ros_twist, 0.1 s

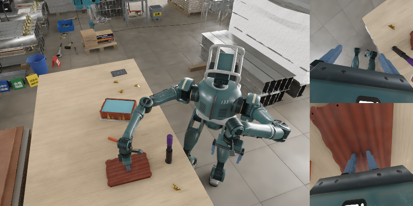R 618 -357 41, 0 0 -100, 75 66 0, 30. L 501 152 295, 0 0 -100, 0 -100 0, 110. Base. Camera 1222 144 1185, -68 -35 -65, -44 90 -2

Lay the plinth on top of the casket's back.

right_twist: {linear: {x: 0.000, y: 0.000, z: -0.021}, angular: {x: 0.00, y: 0.00, z: 0.00}}
right_gripper: {position: 0.030}
left_twist: {linear: {x: 0.000, y: 0.000, z: 0.000}, angular: {x: 0.00, y: 0.00, z: 0.00}}
left_gripper: {position: 0.110}
cmd_vel: {linear: {x: 0.000, y: 0.000}, angular: {z: 0.00}}
